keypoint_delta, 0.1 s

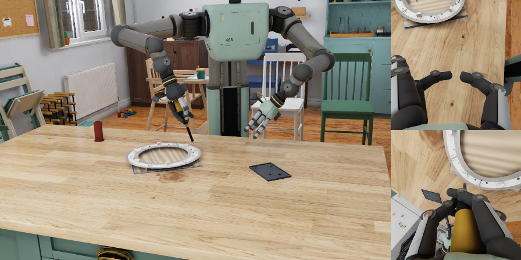R -54 446 1675, 37 90 -25, -37 38 85, 21, tips 0 -2 143, 23 -7 141, 0 37 148, -23 -10 140. L 213 524 1772, -68 73 11, 15 0 99, 13, tips 0 16 128, 23 -98 134, 0 -14 130, -23 -102 129. Base. Camera 622, -1 28 96, 100 4 0

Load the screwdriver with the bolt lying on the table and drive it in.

R468504476469516512475502484t500516490i500499500m500471492r500500500 L500500500499500496501500505t500500500i500495495m500500500r500500500 B500500500
